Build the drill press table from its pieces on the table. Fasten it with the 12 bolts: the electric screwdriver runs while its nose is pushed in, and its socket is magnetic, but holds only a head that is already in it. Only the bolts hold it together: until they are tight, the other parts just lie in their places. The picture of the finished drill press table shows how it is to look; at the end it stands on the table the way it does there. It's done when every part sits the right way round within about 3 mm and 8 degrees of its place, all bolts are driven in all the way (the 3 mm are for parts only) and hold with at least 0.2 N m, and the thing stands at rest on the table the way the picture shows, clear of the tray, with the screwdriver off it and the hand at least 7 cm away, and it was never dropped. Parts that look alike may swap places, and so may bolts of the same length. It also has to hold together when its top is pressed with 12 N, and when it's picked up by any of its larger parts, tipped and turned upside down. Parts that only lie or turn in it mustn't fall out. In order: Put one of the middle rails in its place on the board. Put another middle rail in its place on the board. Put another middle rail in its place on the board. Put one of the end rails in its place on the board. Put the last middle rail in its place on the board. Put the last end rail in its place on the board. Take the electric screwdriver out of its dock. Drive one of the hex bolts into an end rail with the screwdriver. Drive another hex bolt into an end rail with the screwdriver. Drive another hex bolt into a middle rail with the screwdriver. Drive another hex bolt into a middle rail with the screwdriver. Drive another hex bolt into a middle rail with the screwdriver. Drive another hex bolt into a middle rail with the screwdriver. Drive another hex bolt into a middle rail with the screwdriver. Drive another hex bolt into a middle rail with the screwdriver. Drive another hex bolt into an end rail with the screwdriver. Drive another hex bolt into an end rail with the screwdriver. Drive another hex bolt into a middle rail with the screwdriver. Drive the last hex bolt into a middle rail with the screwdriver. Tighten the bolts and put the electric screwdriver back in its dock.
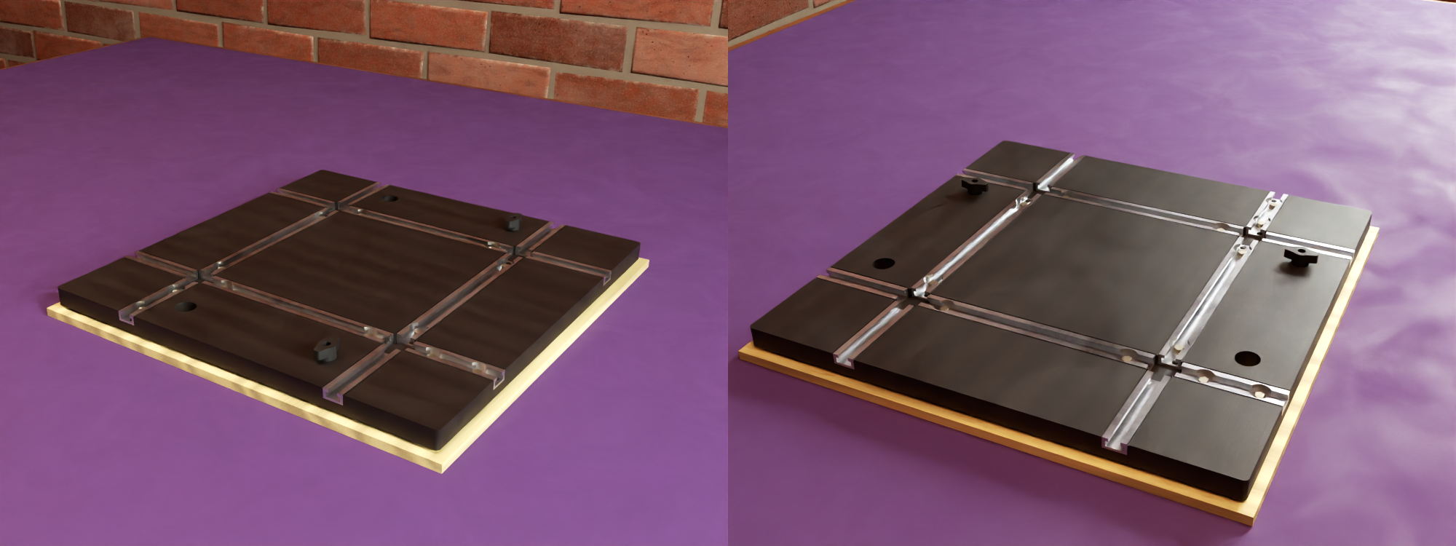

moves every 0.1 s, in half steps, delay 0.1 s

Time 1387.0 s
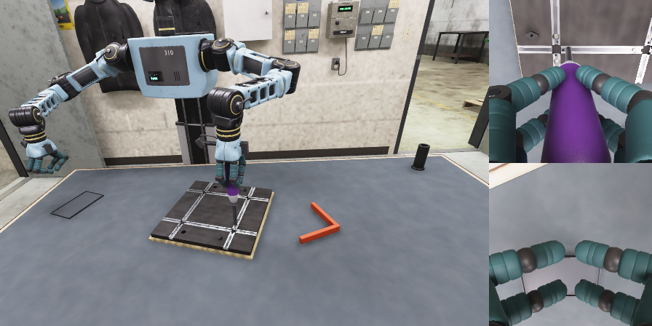C527 R316609462499600500536501593006t519489609i519511609m481511609r481489609e306545537 L487592402499600502527498596008t520512629i519488629m481490628r481512629e531533464

Li501518491m501517491r501483492
Li501518491m501517491r501483492
Li501518491m501517491r501483492
Li501518491m501517491r501483492
Li501518491m501517491r501483492
Li501518491m501517491r501483492
Li501518491m501517491r501483492
Li501518491m501517491r501483492
Li501518491m501517491r501483492
Li501518491m501517491r501483492
Li501518491m501517491r501483492
Li501518491m501517491r501483492
Li501518491m501517491r501483492
Li501518491m501517491r501483492
Li501518491m501517491r501483492
Li501518491m501517491r501483492
Li501518491m501517491r501483492
Li501518491m501517491r501483492
Li501518491m501517491r501483492
Li501518491m501517491r501483492
Li501518491m501517491r501483492
Li501518491m501517491r501483492
Li501518491m501517491r501483492
Li501518491m501517491r501483492
Li501518491m501517491r501483492
Li501518491m501517491r501483492
Li501518491m501517491r501483492
Li501518491m501517491r501483492
Li501518491m501517491r501483492
Li501518491m501517491r501483492
Li501518491m501517491r501483492
Li501518491m501517491r501483492
Li501518491m501517491r501483492
Li501518491m501517491r501483492
Li501518491m501517491r501483492
Li501518491m501517491r501484492
Li501518491m501517491r501484492
Li501518491m501517491r501483492
Li501518491m501517491r501483492
Li501518491m501517491r501484492
Li501518491m501517491r501484492
Li501518491m501517491r501484492
Li501518491m501517491r501483492
L502498502i501518491m501517491r501483492
Li501518491m501517491r501484492
L502500502i501518491m501517491r501484492
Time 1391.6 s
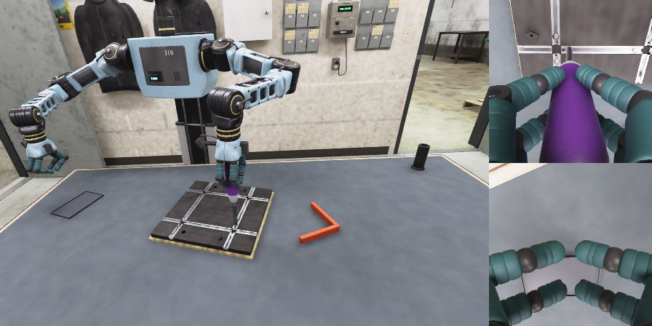C527 R316609462499600500536501593006t519489609i519511609m481511609r481489609e306545537 L487592402499600502527498596008t520512629i519488629m481490629r481511629e531533464

L502500502i501518491m501517491r501484492
L502500502i501518491m501517491r501484492
L502502502i501518491m501517491r501484492
L500502502i501518491m501517491r501484492
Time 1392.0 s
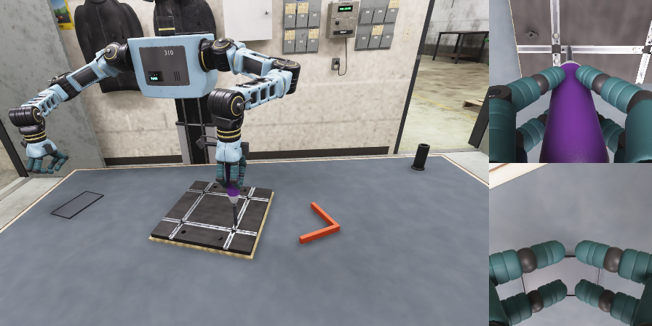C527 R316609462499600500536501593006t519489609i519511609m481511609r481489609e306545537 L487593402499600502527498596008t520512629i519488629m481490629r481512629e531533464

L500504502i501518491m501517491r501484492
L500504502i501518491m501517491r501484492
L500504502i501518491m501517491r501484492
L500506502i501518491m501517491r501484492
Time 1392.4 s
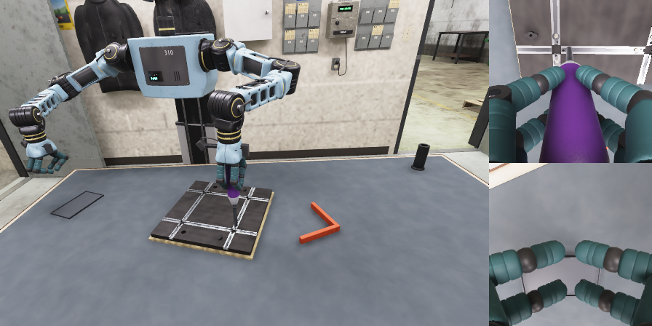C527 R316609462499600499536501593006t519489609i519511609m481511609r481489609e306545537 L487594402499600502527498596008t520512629i519488629m481490629r481511629e531534464

L502510502i501518491m501517491r501484492
L502512502i501518491m501517491r501484492
L502512502i501518491m501517491r501484492
L500510502i501518491m501517491r501484492
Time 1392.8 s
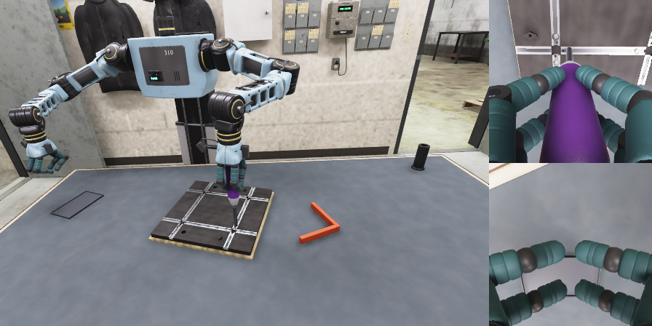C527 R316609462499600499536501593006t519489609i519511609m481511609r481489609e306545537 L487595402499600502527498596008t520512629i519488629m481490629r481511629e531534464

Lt499489495i500519491m500516492r500482491
Lm500513493
hold
hold
